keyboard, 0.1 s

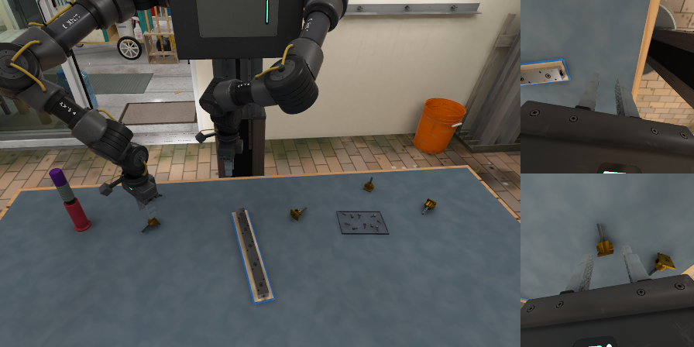R -338 708 675, 0 100 1, -78 -1 63, 46. L -94 669 829, 0 100 0, 10 0 100, 26. Camera 777, 1 64 77, 100 -1 0

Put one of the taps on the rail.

R> f1
